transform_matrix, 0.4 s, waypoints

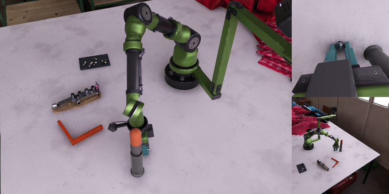R 313 319 14, -13 4 -99, 25 97 0, 24. Camera 510 875 858, -25 -67 -70, -93 35 -1
matrix: -0.958 0.254 -0.134 0.313 0.251 0.967 0.035 0.319 0.139 0.000 -0.990 0.014; gripper: 0.024

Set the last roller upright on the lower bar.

matrix: -0.958 0.255 -0.135 0.313 0.252 0.967 0.035 0.319 0.139 0.000 -0.990 0.015; gripper: 0.021
